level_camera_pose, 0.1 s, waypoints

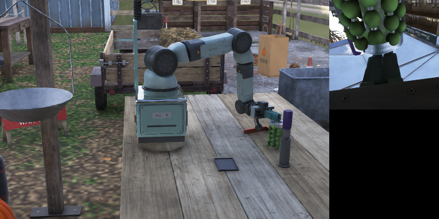R 481 561 1774, 46 -2 -89, 89 4 46, 6. Camera 694, 0 28 96, 100 0 0
R620640693546498411589504546006

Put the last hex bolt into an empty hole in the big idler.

R620640693546498411589504546011
